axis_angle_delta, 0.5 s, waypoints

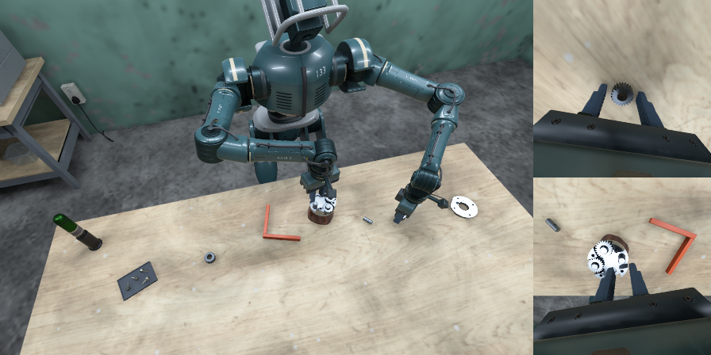R 422 -27 147, 0 0 -100, 23 -97 0, 25. L 496 278 16, 0 0 -100, 60 -80 0, 52. Base. Camera 875 -250 907, -59 8 -80, 21 98 -5

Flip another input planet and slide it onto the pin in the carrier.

right position: 0.0 0.0 0.0; rotation: 0.99 -0.08 0.14 0.7
left position: 0.0 0.0 0.0; gripper: 2.6
base: 0.0 0.0 0.0
